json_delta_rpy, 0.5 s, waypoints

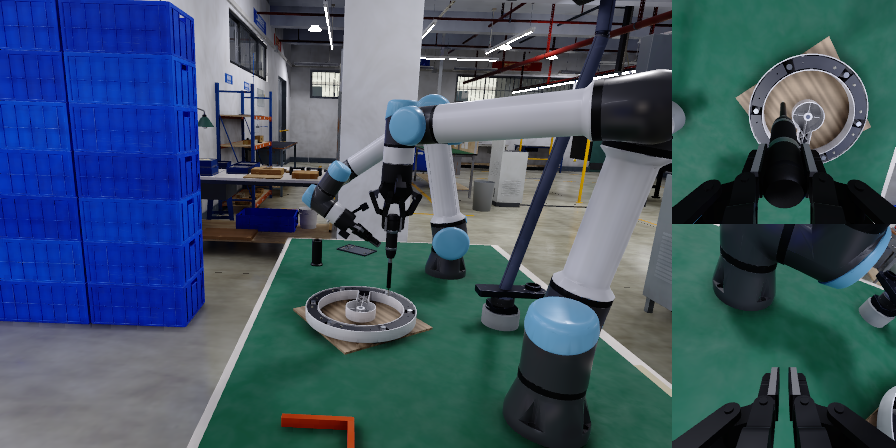R 342 -347 134, -83 14 -54, -5 95 32, 8. L 329 69 301, 1 -2 -100, 100 0 1, 29. Camera 462 1150 542, 1 -97 -23, -100 -2 3

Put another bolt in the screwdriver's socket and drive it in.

{"right": {"position": {"x": 34.6, "y": -114.3, "z": -21.4}, "rotation": {"roll": 1.5, "pitch": -21.1, "yaw": 15.1}, "grip": 0.11}, "left": {"position": {"x": 46.2, "y": 71.6, "z": -40.6}, "rotation": {"roll": 0.4, "pitch": -0.1, "yaw": 0.1}, "grip": 0.00}}
